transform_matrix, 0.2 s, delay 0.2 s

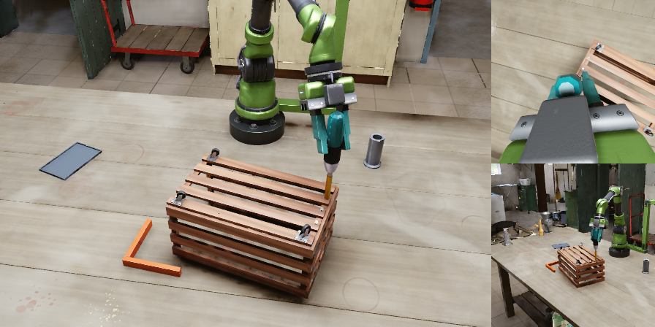R 461 213 286, 46 22 -86, 41 -91 -2, 34. Camera 1207 175 805, -78 -14 -61, -17 99 -1
matrix: 0.788 0.411 0.459 0.461 0.346 -0.911 0.223 0.213 0.510 -0.016 -0.860 0.286; gripper: 0.034

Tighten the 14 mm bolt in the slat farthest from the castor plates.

matrix: 0.866 0.385 0.318 0.482 0.261 -0.892 0.370 0.192 0.426 -0.237 -0.873 0.285; gripper: 0.000
